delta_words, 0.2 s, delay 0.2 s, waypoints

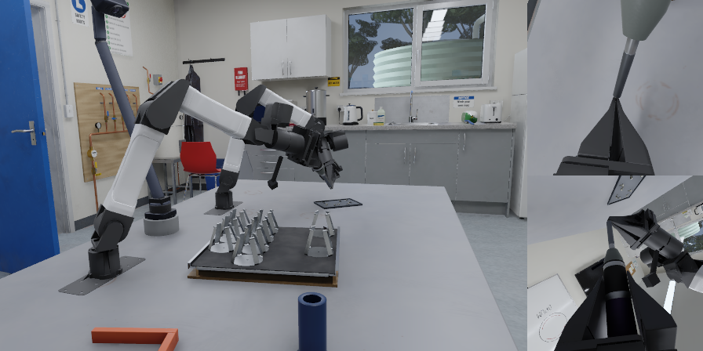R 142 161 1154, 73 25 63, -59 -23 77, 33. L 209 247 1241, 18 79 -59, -89 39 24, 1. Camera 344, 0 16 99, 100 3 0

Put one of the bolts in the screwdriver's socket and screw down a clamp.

R left 1 down 1 away 2 tipaway 2 cw 2 tipleft 2 close 10 L left 2 down 2 away 2 tipnear 2 ccw 4 tipright 2 close 1
